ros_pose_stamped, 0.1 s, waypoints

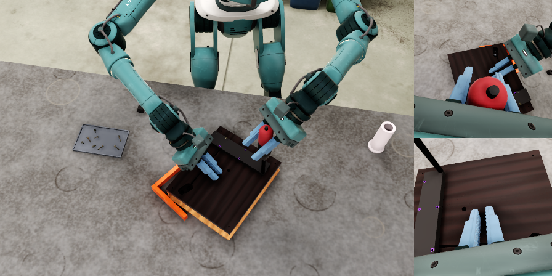R 626 -161 826, 42 58 -69, 81 -58 1, 11. L 648 -76 974, 26 -69 -67, -94 -34 -2, 34. Base. Camera 1154 -239 1830, -54 6 -84, 10 100 0
right_pose: {position: {x: 0.6261, y: -0.1611, z: 0.8257}, orientation: {x: -0.818, y: -0.423, z: -0.349, w: 0.176}}
right_gripper: {position: 0.0110}
left_pose: {position: {x: 0.6481, y: -0.0763, z: 0.9745}, orientation: {x: 0.748, y: -0.526, z: 0.336, w: 0.226}}
left_gripper: {position: 0.0335}
base: {forward: 0.0000, left: 0.0000, turn_left: 0.000}

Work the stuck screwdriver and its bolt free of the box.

right_pose: {position: {x: 0.6244, y: -0.1624, z: 0.8114}, orientation: {x: -0.820, y: -0.425, z: -0.340, w: 0.177}}
left_pose: {position: {x: 0.6495, y: -0.0799, z: 0.9722}, orientation: {x: 0.747, y: -0.523, z: 0.341, w: 0.226}}
left_gripper: {position: 0.0103}
base: {forward: 0.0000, left: 0.0001, turn_left: 0.001}
